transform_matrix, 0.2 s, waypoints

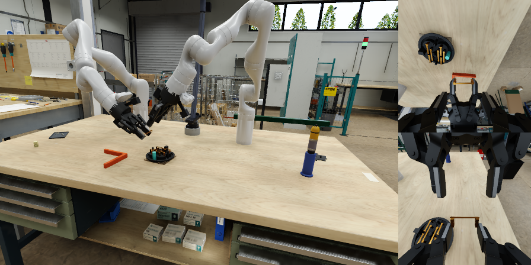R 530 -51 153, 0 77 -64, 100 -1 0, 45. L 533 5 209, 0 -56 -83, 100 0 0, 63. Camera 1278 377 410, -93 -24 -29, -26 96 3
right matrix: 0.005 1.000 0.002 0.530 0.635 -0.005 0.772 -0.051 0.772 -0.003 -0.635 0.153; gripper: 0.045
left matrix: 0.004 1.000 -0.001 0.533 0.829 -0.004 -0.559 0.005 -0.559 0.001 -0.829 0.209; gripper: 0.063

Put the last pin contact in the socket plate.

right matrix: 0.005 1.000 0.000 0.533 0.632 -0.003 0.775 -0.048 0.775 -0.004 -0.632 0.152; gripper: 0.036
left matrix: 0.006 1.000 0.000 0.533 0.830 -0.005 -0.558 0.002 -0.558 0.004 -0.830 0.206
